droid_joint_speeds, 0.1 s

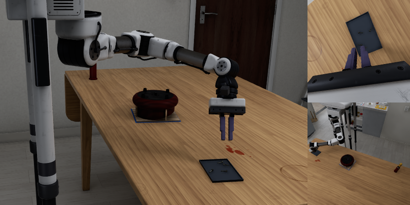R joints -47 86 97 109 75 67 54, 676 -158 853, -15 -43 -89, -94 34 -1, 12. Torso joints 640. Base. Camera 24 -1277 1347, 32 90 -29, 94 -33 3

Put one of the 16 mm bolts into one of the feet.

[0.07, -0.29, -0.01, -0.18, -0.29, 0.22, 0.77, 0.89, 0.000, 0.000, 0.000, 0.00]
